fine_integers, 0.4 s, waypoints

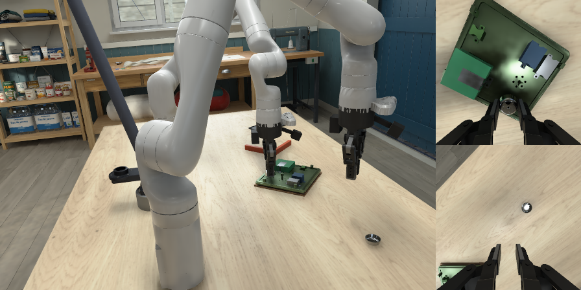R 476 -241 912, 0 0 -100, -65 -76 0, 25. L 357 35 811, 0 -2 -100, -18 -98 2, 30. Camera 71 -945 1265, 12 93 -34, 99 -16 -7
47553,-24057,91168,29421,-10900,51,2469,35745,3453,81110,31115,-2875,-39,3043

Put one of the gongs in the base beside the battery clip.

47572,-23988,91244,29426,-10933,154,2469,35755,3490,81008,31120,-2873,-39,4543
